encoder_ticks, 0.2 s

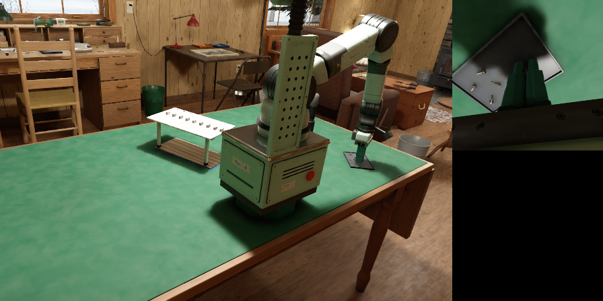R joints 97 60 11 97 -27 25 -87, -1 -531 789, -3 -1 -100, -34 94 0, 6. Camera -661 738 1392, 69 -58 -42, -61 -79 8
3152,2731,2169,3150,1743,2332,1060,6

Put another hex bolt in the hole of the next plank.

3125,2677,2164,3210,1755,2333,1094,0
